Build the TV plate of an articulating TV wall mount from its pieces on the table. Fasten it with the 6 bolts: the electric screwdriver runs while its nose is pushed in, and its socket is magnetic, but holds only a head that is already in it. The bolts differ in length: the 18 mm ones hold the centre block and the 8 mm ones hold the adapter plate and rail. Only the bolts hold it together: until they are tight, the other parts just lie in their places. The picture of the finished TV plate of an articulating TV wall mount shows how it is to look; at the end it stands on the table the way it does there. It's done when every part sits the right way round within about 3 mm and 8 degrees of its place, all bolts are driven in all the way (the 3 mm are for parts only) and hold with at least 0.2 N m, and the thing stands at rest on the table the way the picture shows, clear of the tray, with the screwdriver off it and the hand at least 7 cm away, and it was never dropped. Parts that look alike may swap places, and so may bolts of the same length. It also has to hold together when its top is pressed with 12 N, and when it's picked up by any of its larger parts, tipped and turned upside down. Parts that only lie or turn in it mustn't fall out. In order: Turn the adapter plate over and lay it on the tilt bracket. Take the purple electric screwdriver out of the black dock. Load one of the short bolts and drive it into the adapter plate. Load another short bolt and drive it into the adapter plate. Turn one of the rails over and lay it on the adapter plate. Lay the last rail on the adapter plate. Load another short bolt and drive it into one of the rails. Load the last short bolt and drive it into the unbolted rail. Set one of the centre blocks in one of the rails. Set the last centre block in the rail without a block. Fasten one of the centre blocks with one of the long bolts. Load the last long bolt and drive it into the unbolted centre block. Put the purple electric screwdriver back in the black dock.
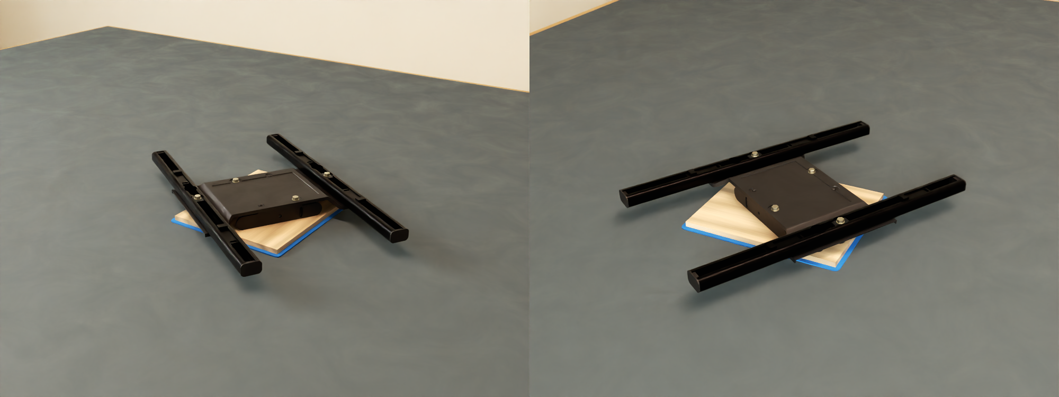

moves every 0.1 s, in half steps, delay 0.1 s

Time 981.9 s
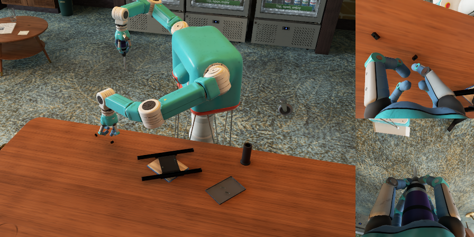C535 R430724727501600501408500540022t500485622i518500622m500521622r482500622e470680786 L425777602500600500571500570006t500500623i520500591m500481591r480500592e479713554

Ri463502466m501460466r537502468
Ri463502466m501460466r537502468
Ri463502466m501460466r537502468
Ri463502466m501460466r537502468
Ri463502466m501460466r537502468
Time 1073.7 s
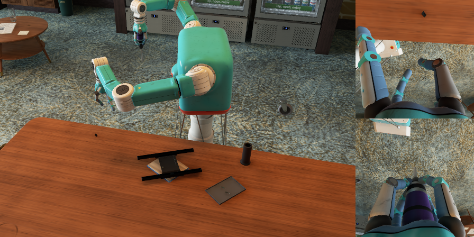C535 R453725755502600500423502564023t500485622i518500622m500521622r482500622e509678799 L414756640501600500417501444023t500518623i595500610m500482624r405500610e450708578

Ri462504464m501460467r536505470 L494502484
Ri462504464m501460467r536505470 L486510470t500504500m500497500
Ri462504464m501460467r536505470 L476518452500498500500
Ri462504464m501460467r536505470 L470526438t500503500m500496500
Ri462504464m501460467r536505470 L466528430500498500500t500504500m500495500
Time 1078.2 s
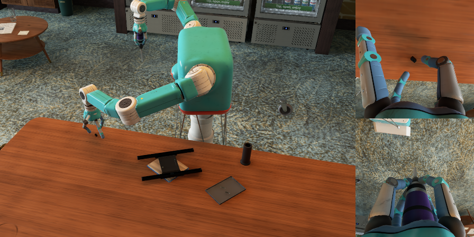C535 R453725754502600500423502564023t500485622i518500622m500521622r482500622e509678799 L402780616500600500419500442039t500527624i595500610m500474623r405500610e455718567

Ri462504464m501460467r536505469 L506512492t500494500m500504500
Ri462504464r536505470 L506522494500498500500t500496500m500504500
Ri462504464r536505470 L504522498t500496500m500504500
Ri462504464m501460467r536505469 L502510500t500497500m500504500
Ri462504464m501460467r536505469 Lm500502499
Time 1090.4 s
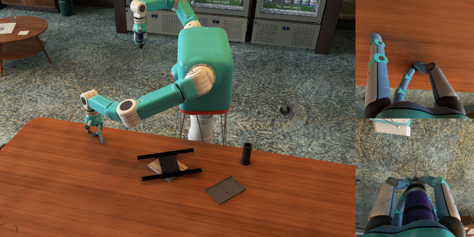C535 R453725754502600500423502564023t500485622i518500622m500521622r482500622e509678799 L402787615500600500419500441003t500508624i583500619m500491624r421500620e456721567

Ri462504464r536505470
Ri462504464r536505470
Ri462504464r536505470
Ri462504464r536505470
Ri462504464r536505470
Ri462504464r536505470
Ri462504464r536505470
Ri462504464r536505470
Ri462504464r536505470
Ri462504464r536505470
Ri462504464r536505470
Ri462504465r536505470
Ri462504465r536505470
Ri462504464r536505470
Ri462504464r536505470
Ri462504464r536505470
Ri462504465r536505470
Ri462504465r536505470
Ri462504465r536505470
Ri462504464r536505470
Ri462504464r536505470
Ri462504465r536505470
Ri462504465r536505470
Ri462504465r536505470
Ri462504465r536505470
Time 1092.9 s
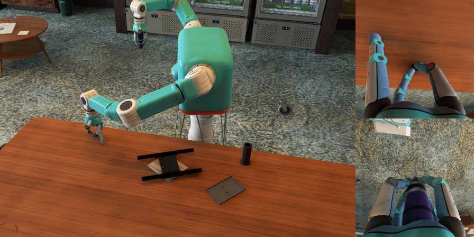C535 R453725754502600500423502564023t500485622i518500622m500521622r482500622e509678799 L402787615500600500420500441003t500508624i584500618m500491624r421500620e456721567

Ri462504465r536505470
Ri462504465r536505470
Ri462505465r536505470
Ri462505465r536505470
Ri462505465r536505470
Ri462505465r536505470
Ri462505465r536505470
Ri462505465r536505470
Ri462505465r536505470 L502488498
Ri462505465r536505470 L500470498
Ri462505465r536505470 L500446500
Ri462505465r536505470 L502420502
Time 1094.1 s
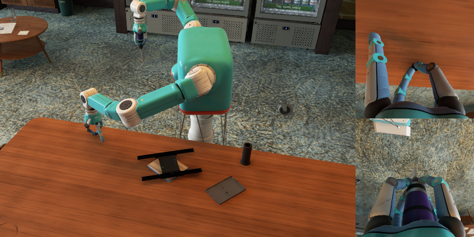C535 R452725754502600500423502564023t500485622i518500622m500521622r482500622e509678799 L402783615500600500419500441003t500508624i584500618m500491624r421500620e455720567

Ri462505465r536505470 L504406500
Ri462505465r536505470 L502400500
Ri462505465r536505470 L502408500
Ri462505465r536505470 L502428500
Ri462505465r536505470 L502454500
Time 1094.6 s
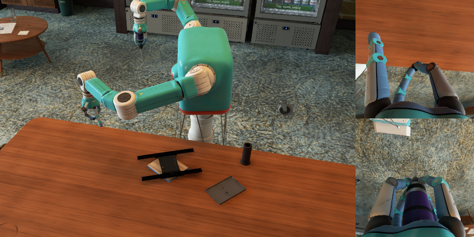C535 R453725755502600500423502564023t500485622i518500622m500521622r482500622e509678799 L402759615500600500419500441003t500508624i585500618m500491624r421500620e453708563

Ri462505465r536505470 L502478500
Ri462505465r536505470
Ri462505465r536505470
Ri462505465r536505470
Ri462505465r536505470
Ri462505465r536505470
Ri462505465r536505470
Ri462505465r536505470
Ri462505465r536505470 B500500501
R500496498i462505465r536505470 L502496496 B500500505
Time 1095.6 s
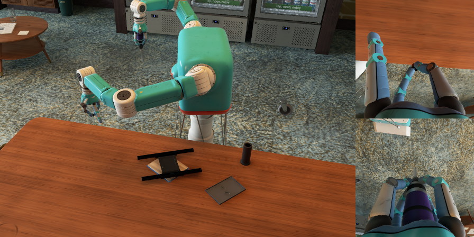C535 R453725754502600500423502564023t500485622i518500622m500521622r482500622e509678799 L402756615500600500419500441003t500508624i585500618m500491624r421500620e453706563

R494496492500498500500i462505465r536505470 L506496488500498500500 B499500512
R486494484500494500500i462505465r536505470 L510496476500494500500 B499500521
R482494478500494500500i462505465r536505470 L513496466500494500500 B499501529
R479494475500494500500i462505465r536505470 L513498464500494500500 B498502536
R479496475500494500500i462505465r536505470 L514498467500494500500 B497503542
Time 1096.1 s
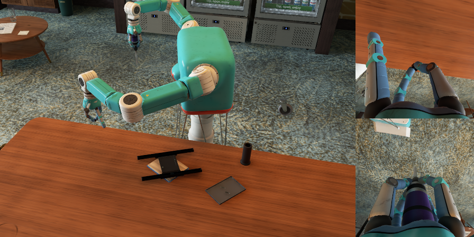C535 R443725746502600500417502556023t500485622i518500622m500521622r482500622e497680797 L408756602500600500426500433003t500508624i585500618m500491624r421500620e460706555

R484496473500494502500i462505465r536505470 L515496467500494500500 B497504548
R487494474500494502500i462505465r536505470 L516496470500494500500 B498506554
R486494472500494500500i462505465r536505470 L515498468500494500500 B498507561
R487496471502494500500i462505465r536505470 L516498469500494500500 B497509565
R492496473500494500500i462505465r536505470 L519496472500494500500 B496511571
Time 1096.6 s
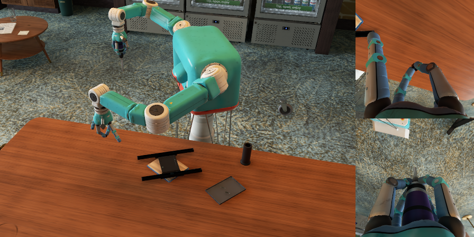C535 R427725723502600500407502536023t500484622i518500622m500521622r482500622e465684783 L424756575500600500443500418003t500507624i585500618m500491624r421500620e486706537

R496494472500494500500i462505465r536505470 L521496473500494500500 B497514577
R497494467500494500500i462505465r536505470 L522496472500494500500 B498516584
R495494464i462505465r536505470 L523498470 B498518587
R501494476499496502500i462505465r536505470 L521496479500496500500 B499520587
R505496487i462505465r536505470e495494488 L513496489500498500500 B498523584
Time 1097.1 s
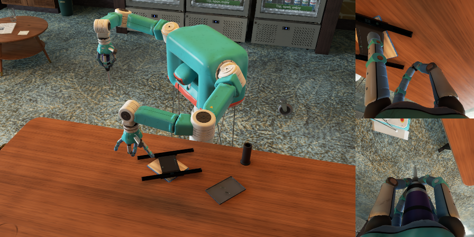C535 R414725684502600501400502504023t500484622i518500622m500521622r482500622e429686753 L459756543500600500472500404003t500507624i585500618m500491624r421500620e529706526

R509496494500500500500i462505465r536505470 L504498493 B498527579
R512494501500504500500i462505465r536505470 L501496496500502500500 B498529581
R512494495i462505465r536505470 L505496491 B498533577
R508496500500502500500i462505465r536505470 L497498494500504500500 B498536570
R508494506500502500500i462505465r536505470 L496494498 B497538571
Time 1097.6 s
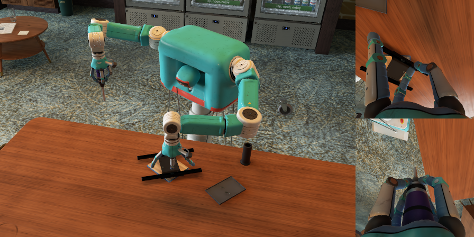C535 R414725640501600502405501470023t500484622i518500622m500521622r482500622e403686714 L504756523500600500506500400003t500507624i585500618m500491624r421500620e572706531

R509494505500502500500i462505465r536505470 L499498496500502500500 B497542563
R507494510500504500500i462505465r536505470 L494496499500504500500 B497544564
R509494504i462505465r536505470 L502496496 B496546563
R507494505500502500500i462505465r536505470 L497498495500502500500 B496549550
R501496520500504500500i462505465r536505470 L484496499500504500500 B496551548
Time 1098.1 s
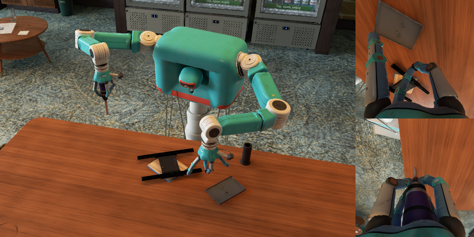C535 R423725611500600502414502449023t500484622i518500622m500521622r482500622e391685676 L538756517500600501529500404003t500507624i585500618m500491624r421500620e602705545

R502496519500506500500i462505465r536505470 L486494498498504501500 B496554543
R500496517500506500500i462505465r536505470 L483500494500506500500 B497556530
R496494525500506500500i462505465r536505470 L475498496500508500500 B496558523
R490494530500508500500i462505465r536505470 L470496497500508500500 B496560511
R488494532498508501500i462505465r536505470 L466494497499508498500 B495561510
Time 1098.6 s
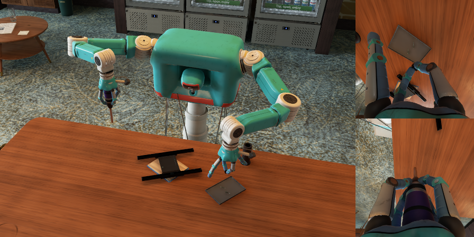C535 R429725597500600503420502439023t500484622i518500622m500521622r482500622e387684654 L554756517500600501539501408003t500507623i585500618m500491624r421500620e615706557

R498494523498506501500i462505465r536505470 L483494499 B495561512
R503494512i462505465r536505470 L496496501498502501500
R501496504i462505465r536505470 L500498500
R498496509500502500500i462505465r536505470 L492496502500502500500
R496496509i462505465r536505470 L490496501
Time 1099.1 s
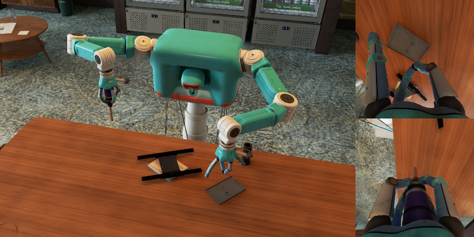C535 R429725600500600502419501441023t500484622i518500622m500521622r482500622e386683656 L552756517501600500538500408003t500507623i585500618m500491624r421500620e612705558

Ri462505465r536505470 L496498499500502500500
R501494502i462505465r536505470 L500498500
R502494506i462505465r536505470
R500494508500502500500i462505465r536505470 L497496505
R500496506i462505465r536505470 L494496501
